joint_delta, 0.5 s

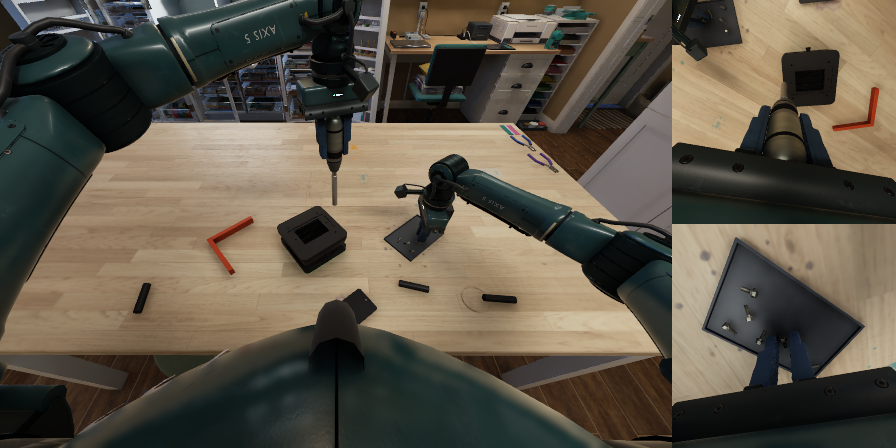R joints 59 38 -69 79 -114 87 -47, 524 -236 775, 0 0 -100, 99 -10 0, 14. L joints 101 7 -86 64 -82 99 -102, 526 5 1036, -1 -1 -100, -34 94 -1, 33. Torso joints 356. Base. Head 0 48. Camera 108 0 1282, 67 0 -74, 0 -100 0

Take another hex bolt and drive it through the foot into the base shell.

R513516507522512520504500 L501500501500501501500467 B500500500 E500500
